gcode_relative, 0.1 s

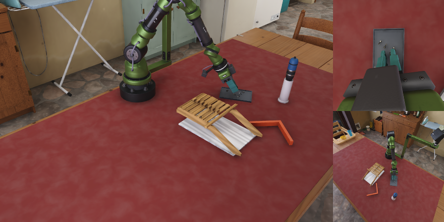R 325 318 38, 42 37 -83, 66 -75 0, 13. Camera 985 -755 771, -59 56 -58, 69 73 1

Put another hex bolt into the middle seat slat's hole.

G91 G1 X1.0 Y-0.3 Z-3.5
